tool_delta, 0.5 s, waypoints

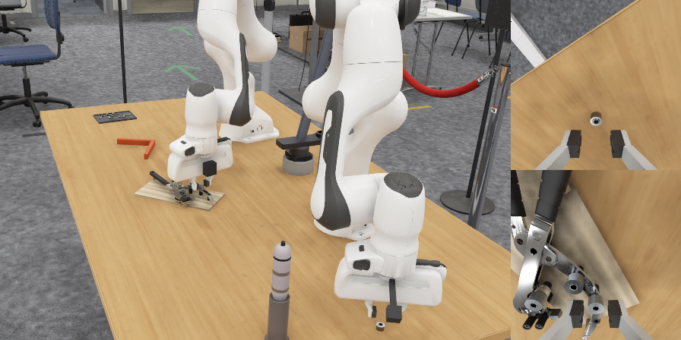R -128 719 1508, 0 100 0, 78 0 63, 25. L 279 710 933, 0 100 0, -100 0 10, 30. Camera 1522, 1 41 91, 100 -4 0

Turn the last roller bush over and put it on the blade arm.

R500500500500500500500 L487501529500500500498
